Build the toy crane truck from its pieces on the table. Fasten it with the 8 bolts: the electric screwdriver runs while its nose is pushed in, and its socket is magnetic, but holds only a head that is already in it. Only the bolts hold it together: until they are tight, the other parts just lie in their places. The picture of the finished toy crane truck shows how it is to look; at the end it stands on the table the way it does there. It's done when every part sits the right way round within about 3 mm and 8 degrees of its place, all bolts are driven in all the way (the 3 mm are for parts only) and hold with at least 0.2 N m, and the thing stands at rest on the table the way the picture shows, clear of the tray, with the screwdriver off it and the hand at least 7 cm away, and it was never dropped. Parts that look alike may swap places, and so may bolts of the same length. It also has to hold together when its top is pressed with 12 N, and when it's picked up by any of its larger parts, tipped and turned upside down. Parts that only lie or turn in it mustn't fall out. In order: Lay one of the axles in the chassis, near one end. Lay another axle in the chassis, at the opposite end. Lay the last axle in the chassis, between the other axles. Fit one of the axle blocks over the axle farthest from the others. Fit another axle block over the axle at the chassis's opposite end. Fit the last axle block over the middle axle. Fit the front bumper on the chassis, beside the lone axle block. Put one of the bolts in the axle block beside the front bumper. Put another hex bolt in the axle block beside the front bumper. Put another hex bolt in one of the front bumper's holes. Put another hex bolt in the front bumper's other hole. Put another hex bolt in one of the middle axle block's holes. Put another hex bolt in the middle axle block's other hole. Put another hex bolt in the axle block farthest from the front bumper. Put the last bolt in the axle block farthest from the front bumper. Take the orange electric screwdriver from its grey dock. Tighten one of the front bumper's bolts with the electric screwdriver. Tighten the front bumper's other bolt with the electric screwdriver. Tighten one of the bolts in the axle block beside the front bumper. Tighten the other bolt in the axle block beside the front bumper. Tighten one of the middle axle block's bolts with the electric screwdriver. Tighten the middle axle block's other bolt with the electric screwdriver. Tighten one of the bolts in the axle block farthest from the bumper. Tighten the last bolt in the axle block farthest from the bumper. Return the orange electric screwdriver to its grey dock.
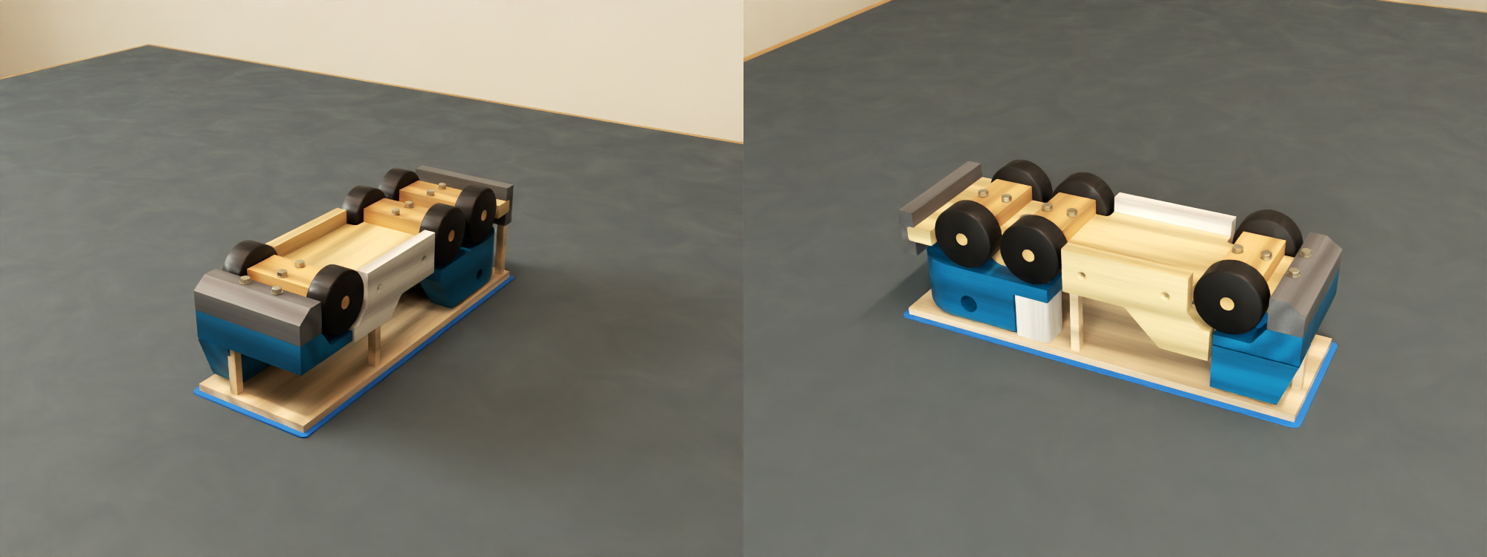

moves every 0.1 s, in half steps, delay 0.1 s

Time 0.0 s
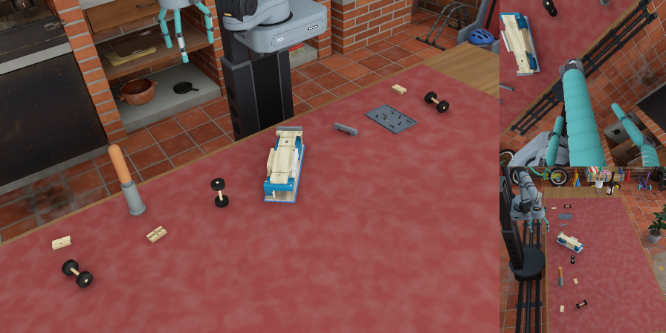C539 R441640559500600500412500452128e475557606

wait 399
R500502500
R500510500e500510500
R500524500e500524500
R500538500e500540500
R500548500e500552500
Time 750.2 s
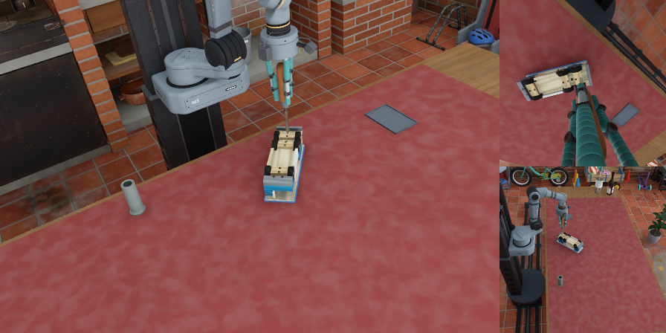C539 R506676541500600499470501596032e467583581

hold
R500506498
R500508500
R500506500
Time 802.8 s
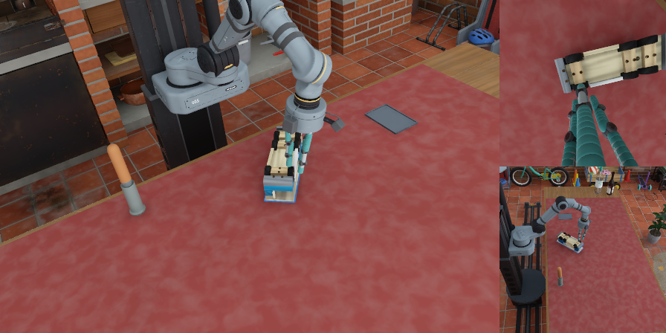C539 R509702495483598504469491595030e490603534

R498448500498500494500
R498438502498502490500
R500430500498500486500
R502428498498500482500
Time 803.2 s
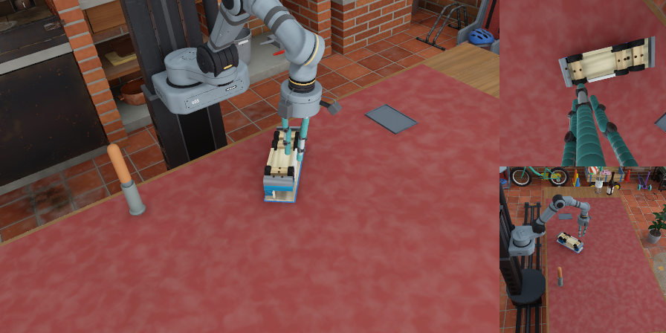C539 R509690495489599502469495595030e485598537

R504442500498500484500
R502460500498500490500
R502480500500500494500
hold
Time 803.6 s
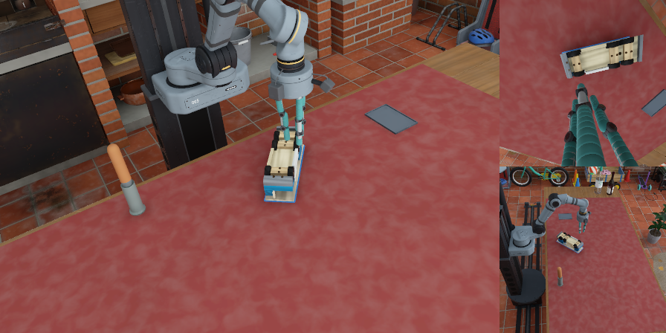C539 R510678495499600500469500595030e478592542

hold
hold
hold
hold
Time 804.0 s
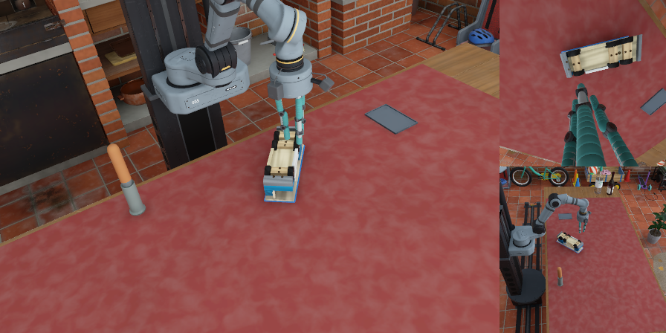C539 R510678495500600500469500595030e477592542

hold
hold
hold
hold
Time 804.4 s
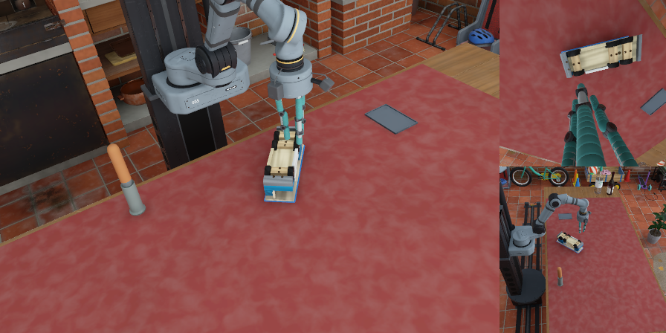C539 R510678495500600500469500595030e477592542

hold
hold
hold
hold
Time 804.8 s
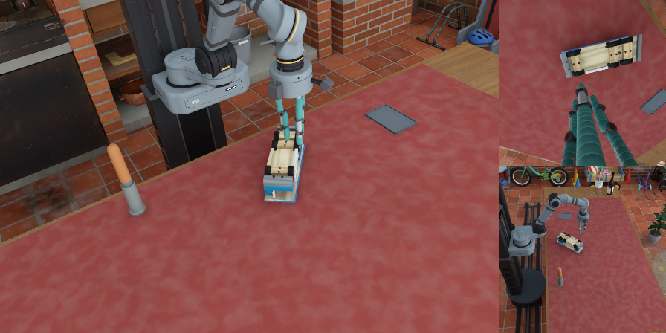C539 R510678495500600500469500595030e477592542

done
